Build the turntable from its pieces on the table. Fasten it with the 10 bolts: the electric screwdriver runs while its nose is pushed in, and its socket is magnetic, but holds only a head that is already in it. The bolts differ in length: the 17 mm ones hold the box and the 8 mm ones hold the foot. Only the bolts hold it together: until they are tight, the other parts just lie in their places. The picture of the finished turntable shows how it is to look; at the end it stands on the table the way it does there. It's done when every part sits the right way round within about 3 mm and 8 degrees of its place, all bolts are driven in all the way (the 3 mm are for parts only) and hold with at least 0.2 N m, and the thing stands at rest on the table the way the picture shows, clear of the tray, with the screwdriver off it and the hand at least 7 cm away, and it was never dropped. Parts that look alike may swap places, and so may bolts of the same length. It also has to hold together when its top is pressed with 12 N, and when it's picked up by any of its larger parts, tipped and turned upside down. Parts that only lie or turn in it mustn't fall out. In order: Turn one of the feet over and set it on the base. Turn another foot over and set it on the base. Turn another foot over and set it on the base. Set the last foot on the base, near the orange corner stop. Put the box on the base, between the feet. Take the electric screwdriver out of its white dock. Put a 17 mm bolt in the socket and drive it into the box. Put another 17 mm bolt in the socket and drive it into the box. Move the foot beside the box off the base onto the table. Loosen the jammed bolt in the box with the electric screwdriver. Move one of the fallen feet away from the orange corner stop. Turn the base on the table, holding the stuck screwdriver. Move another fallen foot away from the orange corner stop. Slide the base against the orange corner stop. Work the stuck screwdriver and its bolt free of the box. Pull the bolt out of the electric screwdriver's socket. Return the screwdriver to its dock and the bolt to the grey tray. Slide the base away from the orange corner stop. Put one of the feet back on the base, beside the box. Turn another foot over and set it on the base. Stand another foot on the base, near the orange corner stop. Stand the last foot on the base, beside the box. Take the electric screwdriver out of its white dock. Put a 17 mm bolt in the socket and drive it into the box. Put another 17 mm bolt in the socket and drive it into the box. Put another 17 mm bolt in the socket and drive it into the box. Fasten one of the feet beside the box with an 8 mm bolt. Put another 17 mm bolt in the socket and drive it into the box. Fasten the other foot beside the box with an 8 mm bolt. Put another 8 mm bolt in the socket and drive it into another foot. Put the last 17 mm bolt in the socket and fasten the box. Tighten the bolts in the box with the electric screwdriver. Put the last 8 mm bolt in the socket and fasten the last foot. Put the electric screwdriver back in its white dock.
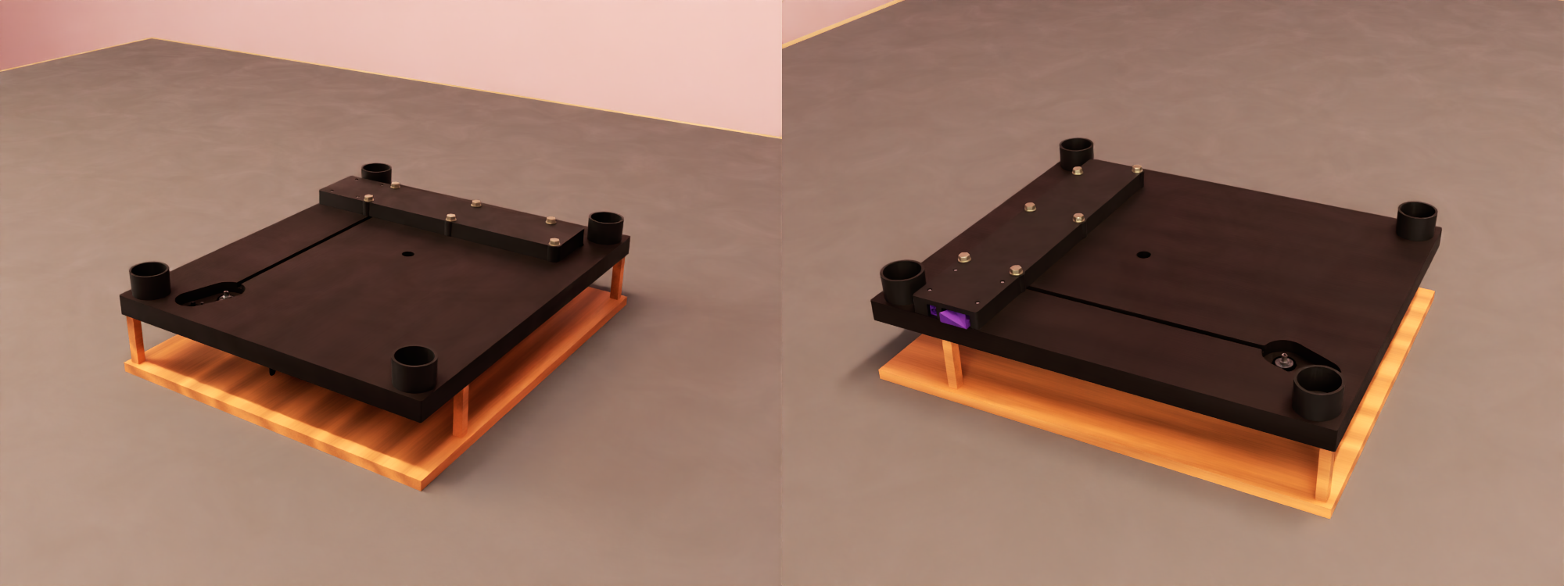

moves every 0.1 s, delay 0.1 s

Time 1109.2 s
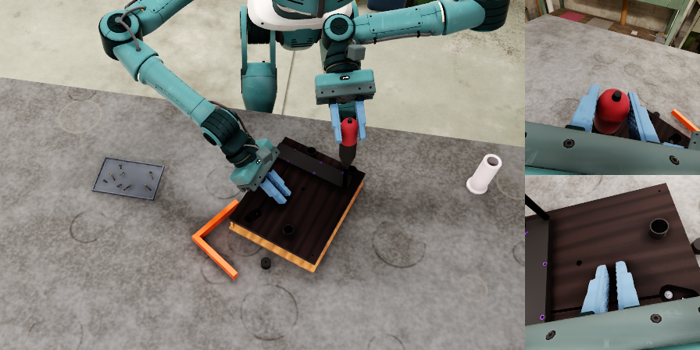C557 R514753398561571464451498413011e426700466 L545704399508538408401510495034e612678464

hold
hold
hold
hold
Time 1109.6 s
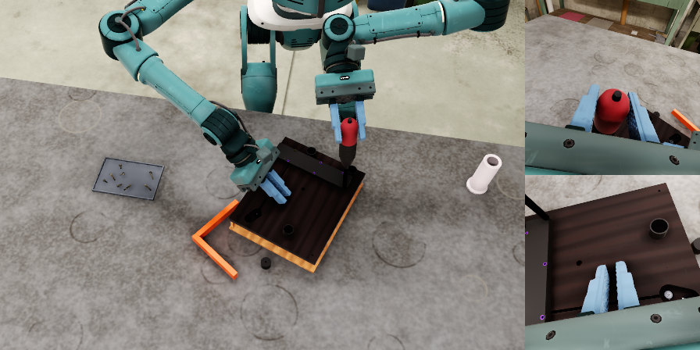C557 R514753398561571464451498413012e426700466 L545704399508538408401510496034e612677464

hold
hold
hold
hold
